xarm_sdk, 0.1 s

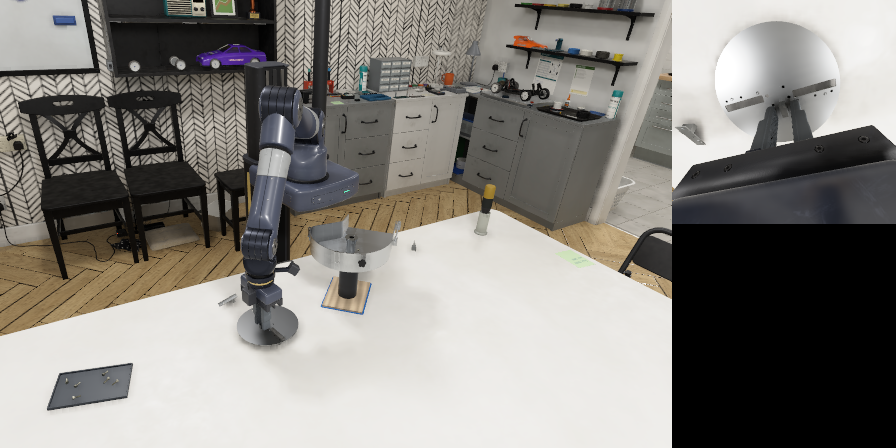R 424 -417 30, 0 1 -100, 100 2 0, 20. Base. Camera 1180 -896 776, -65 61 -46, 66 75 5
arm.set_servo_cartesian([423.5, -417.1, 30.4, 179.9, -0.5, 91.3])
arm.set_gripper_position(153)
base.move(0.0, 0.0, 0.0)

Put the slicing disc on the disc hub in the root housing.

arm.set_servo_cartesian([423.4, -416.7, 26.2, 179.9, -0.5, 91.3])
base.move(0.1, 0.0, 0.0)
